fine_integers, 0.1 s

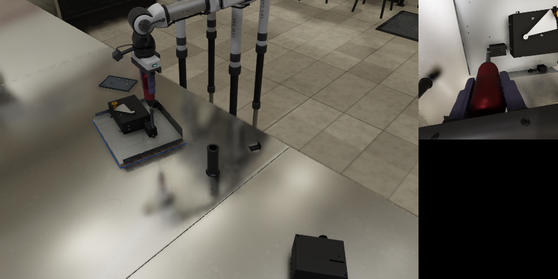R 695 161 232, 0 -2 -100, -33 -94 2, 35. Base. Camera 1422 892 856, -64 -43 -64, -56 83 0
69534,16139,23234,30739,-5222,24,3505,0,0,0

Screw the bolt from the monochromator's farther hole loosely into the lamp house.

69672,16113,23334,30739,-5222,30,2525,-3,-4,1
